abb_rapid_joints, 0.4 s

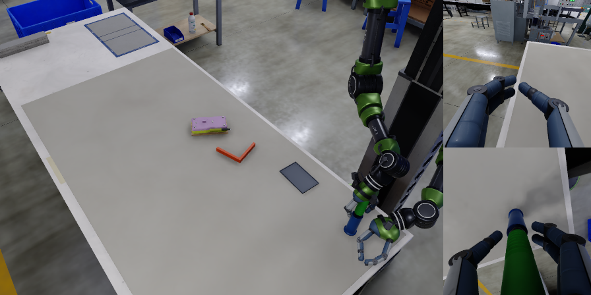R joints -56 10 77 -37 -75 -103, 388 130 889, -3 2 -100, -96 26 4, 48, tips 0 -33 146, 12 32 146, -12 32 147. L joints 18 -14 84 82 -46 5, 538 268 921, 90 17 -40, 18 -98 -3, 4, tips 0 11 145, 12 -10 146, -12 -10 146. Torso joints 795. Base. Camera 1219 425 1995, -41 -55 -73, -80 60 0
T_ROB_R: MoveAbsJ [-55.8,9.7,76.7,-36.7,-75.3,-102.5], vmax, fine, tool0;
T_ROB_R: g_MoveTo 48.0;
T_ROB_R: Set_thumb [0.0,-33.4,145.9];
T_ROB_R: Set_index [11.5,31.8,146.5];
T_ROB_R: Set_middle [-11.5,31.5,146.5];
T_ROB_L: MoveAbsJ [17.7,-13.9,84.2,82.2,-46.3,5.2], vmax, fine, tool0;
T_ROB_L: g_MoveTo 3.7;
T_ROB_L: Set_thumb [0.0,11.0,145.5];
T_ROB_L: Set_index [11.5,-9.7,146.2];
T_ROB_L: Set_middle [-11.5,-9.9,146.3];
Set_torso [795.3];
Set_base [0.0,0.0,0.0];

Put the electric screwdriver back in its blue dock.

T_ROB_R: MoveAbsJ [-55.9,8.7,83.6,-36.0,-80.1,-106.0], vmax, fine, tool0;
T_ROB_R: g_MoveTo 48.2;
T_ROB_R: Set_thumb [0.0,-33.4,145.8];
T_ROB_R: Set_index [11.5,31.3,146.4];
T_ROB_R: Set_middle [-11.5,31.7,146.5];
T_ROB_L: g_MoveTo 3.8;
T_ROB_L: Set_thumb [0.0,11.0,145.4];
T_ROB_L: Set_index [11.5,-9.8,146.1];
Set_base [0.0,-0.1,0.0];
